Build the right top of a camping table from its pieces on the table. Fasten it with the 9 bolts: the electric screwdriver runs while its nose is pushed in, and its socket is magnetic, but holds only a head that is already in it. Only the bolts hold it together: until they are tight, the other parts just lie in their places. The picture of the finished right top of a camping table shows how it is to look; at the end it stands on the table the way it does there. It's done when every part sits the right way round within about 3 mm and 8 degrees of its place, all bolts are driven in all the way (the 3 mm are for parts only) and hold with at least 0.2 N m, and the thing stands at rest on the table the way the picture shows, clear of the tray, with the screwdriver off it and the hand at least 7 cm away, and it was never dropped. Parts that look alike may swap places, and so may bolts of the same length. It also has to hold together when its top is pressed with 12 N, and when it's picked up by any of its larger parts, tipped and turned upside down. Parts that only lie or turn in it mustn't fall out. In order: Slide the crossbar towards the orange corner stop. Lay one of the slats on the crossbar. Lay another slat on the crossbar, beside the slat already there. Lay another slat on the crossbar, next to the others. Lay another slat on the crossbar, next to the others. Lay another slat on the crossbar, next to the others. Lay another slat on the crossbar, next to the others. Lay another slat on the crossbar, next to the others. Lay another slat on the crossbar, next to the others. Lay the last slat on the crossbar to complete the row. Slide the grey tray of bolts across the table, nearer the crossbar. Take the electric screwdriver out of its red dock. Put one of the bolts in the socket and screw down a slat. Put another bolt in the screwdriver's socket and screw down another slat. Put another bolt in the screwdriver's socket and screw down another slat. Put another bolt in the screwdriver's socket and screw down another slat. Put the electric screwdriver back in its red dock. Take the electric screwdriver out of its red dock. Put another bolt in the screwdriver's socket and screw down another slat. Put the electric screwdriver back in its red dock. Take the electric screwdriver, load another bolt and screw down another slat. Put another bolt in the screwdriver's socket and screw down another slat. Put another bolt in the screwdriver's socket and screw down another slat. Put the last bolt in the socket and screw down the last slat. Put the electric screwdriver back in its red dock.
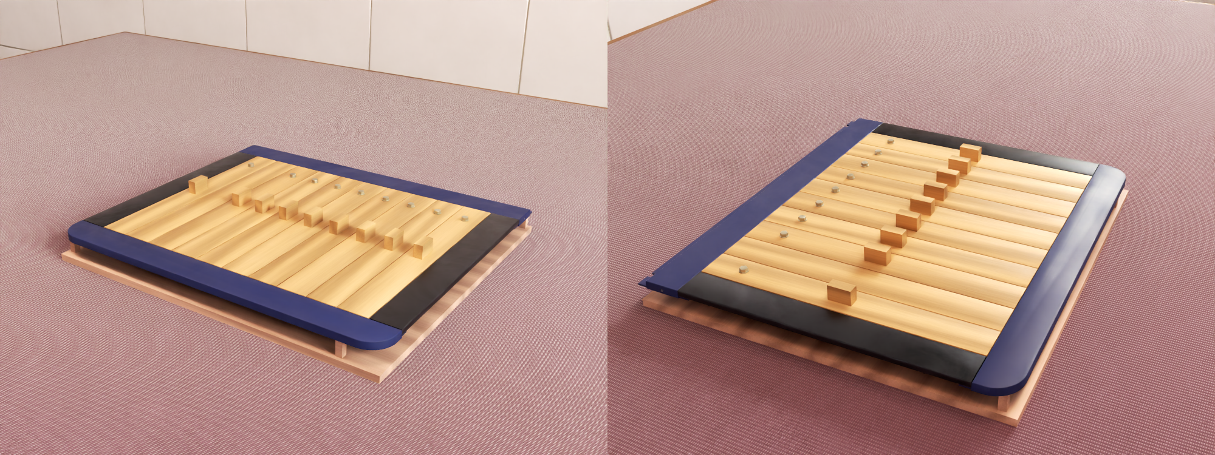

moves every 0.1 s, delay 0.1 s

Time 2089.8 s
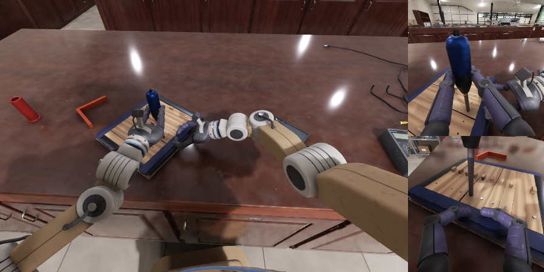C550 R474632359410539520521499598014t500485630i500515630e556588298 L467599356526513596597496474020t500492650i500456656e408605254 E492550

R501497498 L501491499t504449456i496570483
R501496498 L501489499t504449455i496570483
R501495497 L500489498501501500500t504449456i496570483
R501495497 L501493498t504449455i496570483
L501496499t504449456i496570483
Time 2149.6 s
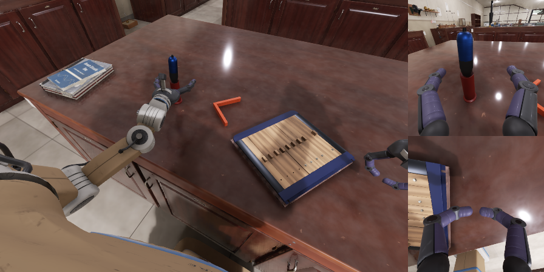C550 R622621310501600500557499418011t500486630i500514630e601537260 L472604404520511597598500480120t500569646i500432647e420607296 E528550

L500498502
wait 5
L500498499
hold
hold
hold
L501498502
L501498505
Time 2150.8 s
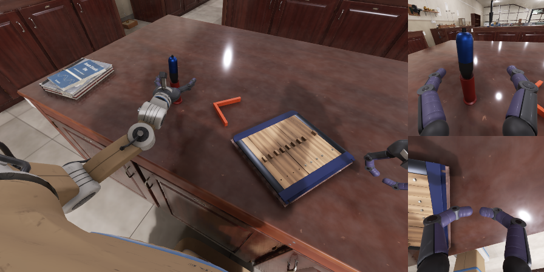C550 R622621310501600500557499418011t500486630i500514630e601537260 L472604406520511597598500480120t500569646i500432647e420606298 E528550

L502499510
L504499514500501501500
L504499515
L503498514
L503498511501500500500
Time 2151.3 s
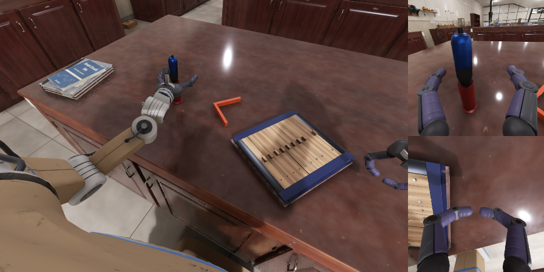C550 R622621309501600500557499418011t500486630i500514630e601537260 L474605413520511597598501479120t500569646i500432647e424604302 E528550

L502499507
hold
hold
hold
L500498499
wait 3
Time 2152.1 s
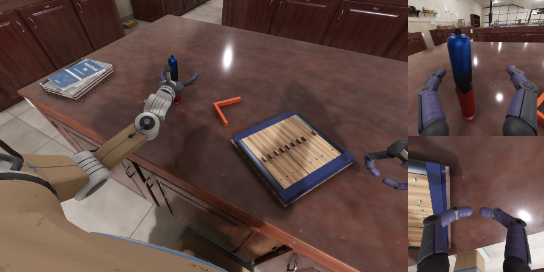C550 R622621309501600500557499418011t500486630i500514630e601537260 L474605416520511597598501479120t500569646i500432647e425604304 E528550

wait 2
Lt500490504i500506503
Lt500460510i500519507
Lt500433505i500543510
Lt500417487i500548507
Lt500428473i500537502
Lt500458478i500526500
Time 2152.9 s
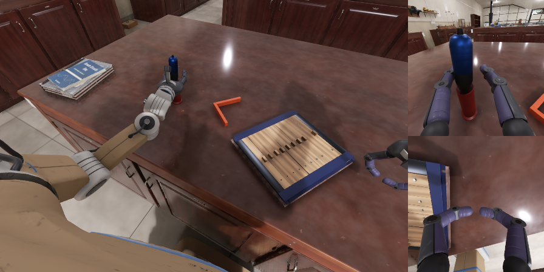C550 R622621310501600500557499418011t500486630i500514630e601537260 L474605416520511597598501480027t500498652i500455657e426604304 E528550

Lt500461477i500532500
Lt500463477i500541500
Lt500460473i500548499
Lt500459471i500553499
Lt500455466i500559496
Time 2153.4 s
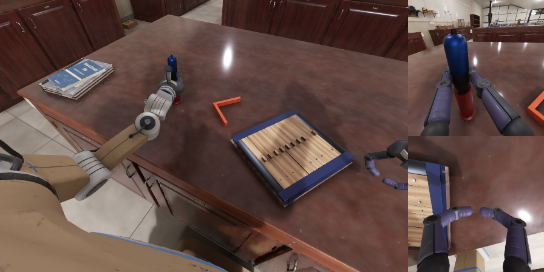C550 R622621309501600500557499418011t500486630i500514630e601537260 L475605415521511597598501479029t500491650i500445655e425604304 E528550

Lt500454465i500563495
Lt500452461i500566493
Li500570491
Lt500451459i500573488
Lt500451460
L498497499t500449457i500573487
L498495499
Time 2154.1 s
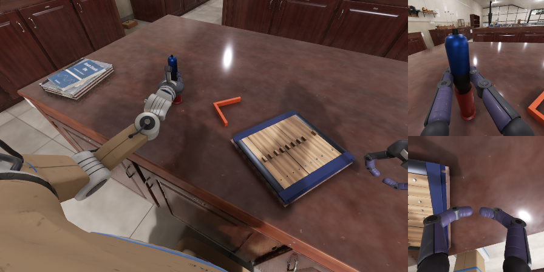C550 R622621309501600500557499418011t500486630i500514630e601536260 L475605415521511597598500479026t500492650i500449656e425604304 E528550

L498490499t500448455i500574486
L499484498
L500476498t500447454i500574485
L501469498
L500463499t500447452i500575484e498492512
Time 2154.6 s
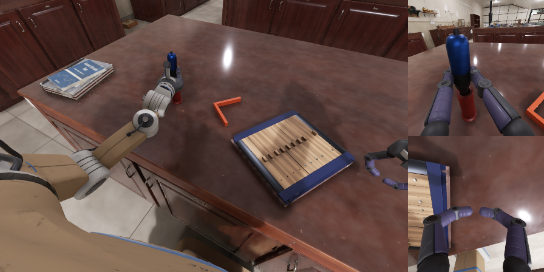C550 R622621309501600500557499418011t500486630i500514630e601536260 L474598415520511597598500479026t500493651i500450656e425603305 E528550

L500461499
L500460498t500446450i500575483
L500460498t500446451
L500463498t500446449i500575483
L500468498t500446450e502490513
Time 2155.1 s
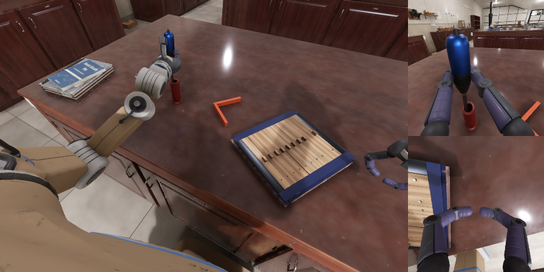C550 R622621309501600500557499418011t500486630i500514630e601536260 L474581415520511597598500479025t500493651i500452656e424599310 E528550

L501477498t500446449
L500484499t500446450
L500491499t500446449
Lt500446450
Lt500446449
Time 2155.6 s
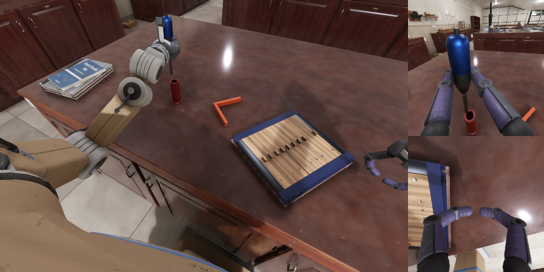C550 R622621309501600500557499418011t500486630i500514630e601536260 L474571415520511597598500479025t500493651i500452656e425596313 E528550

Lt500446450
Lt500446449
Lt500446450
Lt500446449
Lt500446450
Lt500446449
Lt500446450
Lt500446449
Lt500446450
Lt500446449
Lt500446450
Lt500446449
Lt500446450
Lt500446449
Lt500446450
Lt500446449
Lt500446450
Lt500446449
Lt500446450
Lt500446449
Lt500446450
Lt500446449
Lt500446450
Lt500446449
Lt500446450
Lt500446449
Lt500446450
Lt500446449
Lt500446450
Lt500446449
Lt500446450
Lt500446449
Lt500446450
Lt500446449 E496500
Lt500446450 E476500
Lt500446449 E445500
Lt500446450 E412500
Lt500446449 E391500
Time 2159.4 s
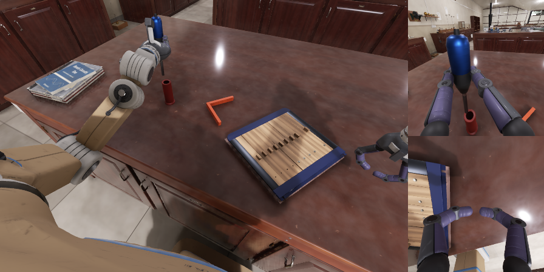C550 R612621324501600500567499426011t500486630i500514630e597536272 L452571411508511599600500491025t500493651i500452656e415596304 E521550

Lt500446450 E388500
Lt500446449 E406500
Lt500446450 E439500
Lt500446449
Lt500446450
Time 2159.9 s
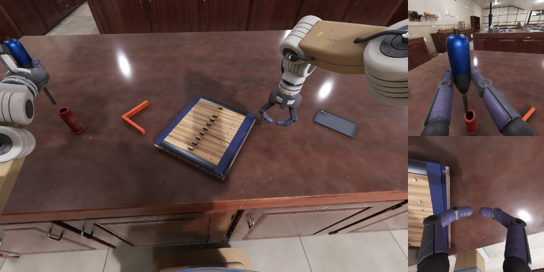C550 R558621365501600501593499464011t500486630i500514630e569536312 L377571371463511592593500537025t500493651i500452656e392596259 E494550

Lt500446449
Lt500446450
Lt500446449
Lt500446450
Lt500446449
Lt500446450
Lt500446449
Lt500446450
Lt500446449
Lt500446450
Lt500446449
Lt500446450
Lt500446449
Lt500446450
Lt500446449
Lt500446450
Lt500446449
Lt500446450
Lt500446449
Lt500446450
Lt500446449
Lt500446450
Lt500446449
Lt500446450
Lt500446449
Lt500446450
Lt500446449
Lt500446450
Lt500446449
Lt500446450
Lt500446449
Lt500446450
Lt500446449
Lt500446450
Lt500446449
L502497499t500446450
L504497500500501500500t500446449
L508498501500502500500t500446450
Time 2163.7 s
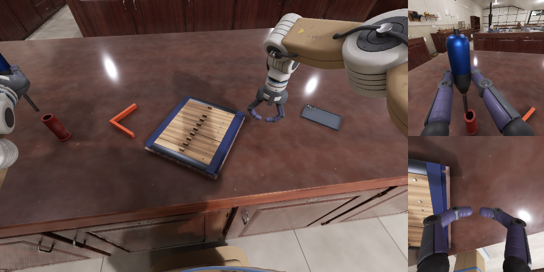C550 R553621368501600501595499468011t500486630i500514630e565536315 L372571366459511591591500541025t500493651i500452656e391596255 E492550

L512498503500503501500t500446449
L516498504500504501500t500446450
L521498505500506500500t500446449
L527499506500507500500t500446450
L532499507500508500500t500446449e506500506
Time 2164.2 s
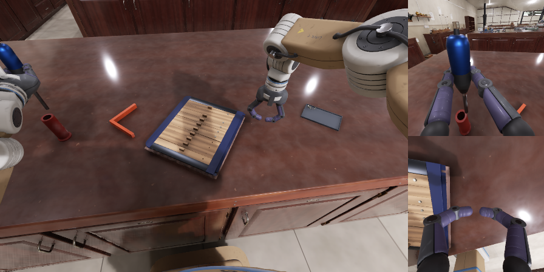C550 R553621367501600501595499468011t500486630i500514630e565536315 L379571368466511593594500534025t500493651i500452656e393597255 E492550

L535499508500509500500t500446450
L537499508500510500500t500446449
L539499507501511500500t500446450
L541499506501511500500t500446449e508501506
L540499505500511500500t500446450
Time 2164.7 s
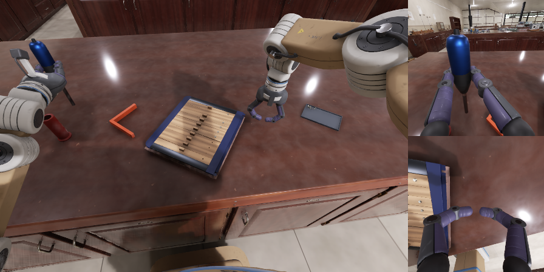C550 R553621367501600501595499468011t500486630i500514630e565536315 L398572373483510598598500517025t500493651i500452656e397598258 E492550

L540499504500511500500t500446449
L542499502500511499500t500446450
L542499501501511499500t500446449e509500506
L541499500501511500500t500446450
L539500499500511500500t500446449
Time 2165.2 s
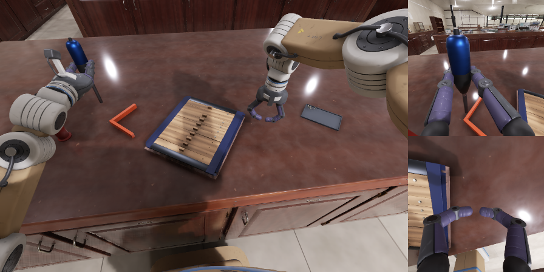C550 R553621368501600501595499468011t500486630i500514630e565536315 L422573375504510599600499496025t500493651i500452656e403599261 E492550

L538499498500511499500t500446450
L540499497500511499500t500446449
L541499496500511500500t500446450e507499506
L542499494501512500500t500446449
L541500492501512499500t500446450
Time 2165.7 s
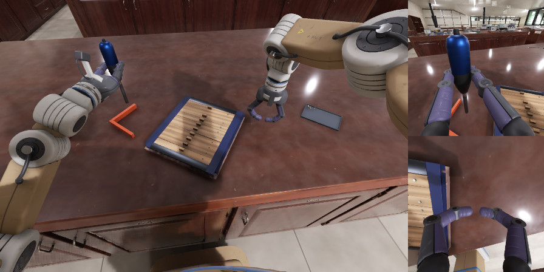C550 R553621367501600501595499468011t500486630i500514630e565537315 L443573374523510597597497477024t500493651i500452656e407600263 E492550

L542500491500512499500t500446449
L540500490500511500500t500446450
L537499490500510500500t500446449e506499505
L534499489500510499500t500446450
L528498490500509499500t500446449
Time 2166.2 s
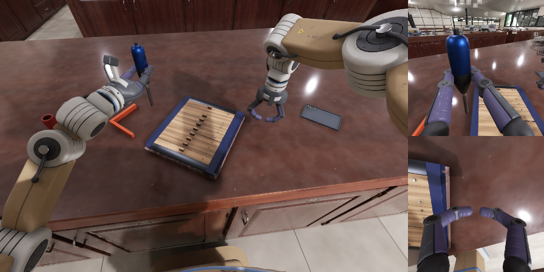C550 R553621367501600501595499468011t500486630i500514630e565536315 L461574370540509591592496460024t500493651i500452656e411600264 E492550

L524499491500507500500t500446450
L519498493500506500500t500446449
L514498494500505500500t500446450
L509498496t500446449
L504499497t500446450
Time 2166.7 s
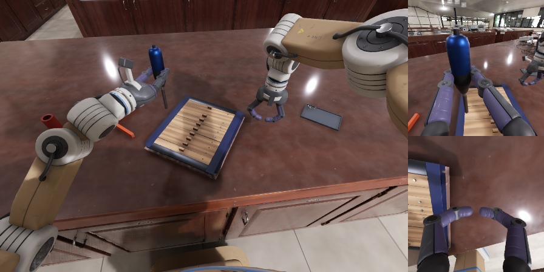C550 R553621367501600501595499468011t500486630i500514630e565536315 L472575366550509586587495450024t500493651i500452656e414600265 E492550

L501498498501501500500t500446449
Lt500446450
Lt500446449
Lt500446450
Lt500446449
Lt500446450
Lt500446449 B500496504
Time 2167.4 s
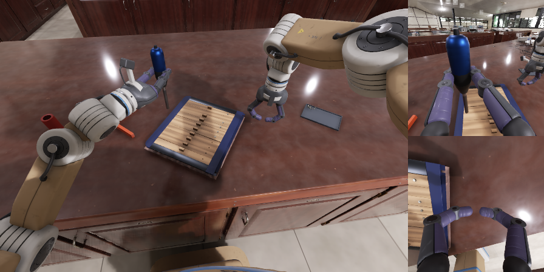C550 R553621367501600501595499468011t500486630i500514630e565536315 L473575366551509586586495450024t500493651i500452656e414600265 E492550

Lt500446450 B498484516
Lt500446449 B497468533
Lt500446450 B497455546
Lt500446449 B497447553
Lt500446450 B496448553
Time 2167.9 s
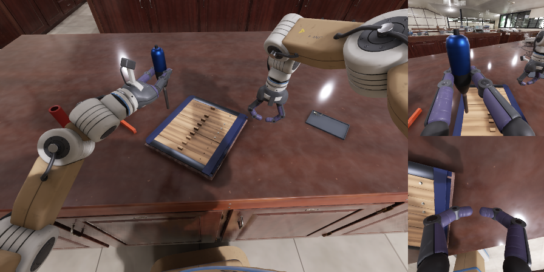C550 R553621368501600501595499468011t500486630i500514630e566537315 L473574366551509586586495449024t500493651i500452656e414600266 E492550

Lt500446449 B496457545
Lt500446450 B497471530
Lt500446449 B498484516
Lt500446450 B497487513
Lt500446449 B493477523
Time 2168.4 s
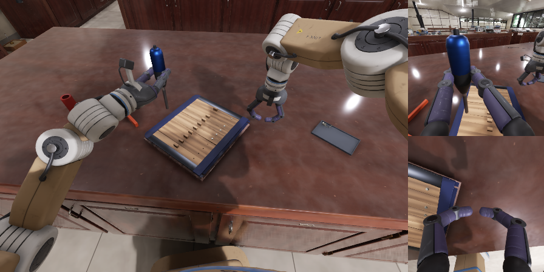C550 R552621367501600501595499468011t500486630i500514630e564536315 L472575366551509586586495450024t500493651i500452656e413600265 E492550

Lt500446450 B489464538
Lt500446449 B487455548
Lt500446450 B486452551
Lt500446449 B487455547
Lt500446450 B489464537
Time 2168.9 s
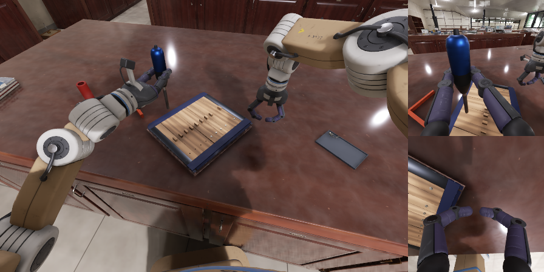C550 R553621368501600501595499468011t500486630i500514630e564536315 L473574366551509586586495449024t500493651i500452656e412600268 E492550

Lt500446449 B493477524
Lt500446450
Lt500446449
Lt500446450
Lt500446449
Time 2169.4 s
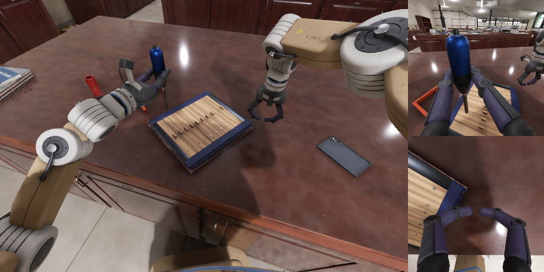C550 R553621367501600501595499468011t500486630i500514630e565537315 L473575366551509586586495450024t500493651i500452656e414600265 E492550

Lt500446450
Lt500446449
Lt500446450
Lt500446449
Lt500446450
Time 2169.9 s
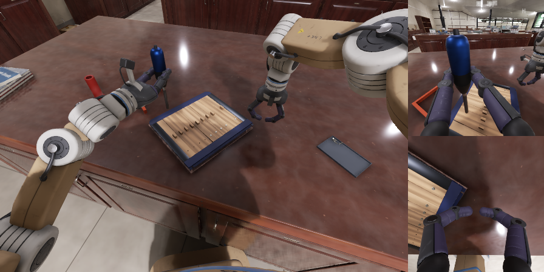C550 R553621367501600501595499468011t500486630i500514630e565536315 L473575366551509586586495450024t500493651i500452656e414600265 E492550

Lt500446449
Lt500446450
Lt500446449
Lt500446450
R501498497 Lt500446449
R505499498500502500500 Lt500446450
R512499498500504500500 Lt500446449
R520500498500508500500 Lt500446450
R529501499500511501500 Lt500446449
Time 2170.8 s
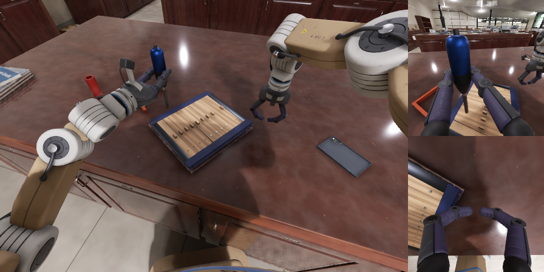C550 R557621368501600501593499462011t500486630i500514630e568537315 L473575366551509586586495450024t500493651i500452656e414600265 E492550

R539502499500514501500 Lt500446450
R545503498500516501500 Lt500446449
R549503496500518500500 Lt500446450
R549503494500518500500 Lt500446449
R550502492500519500500 Lt500446450
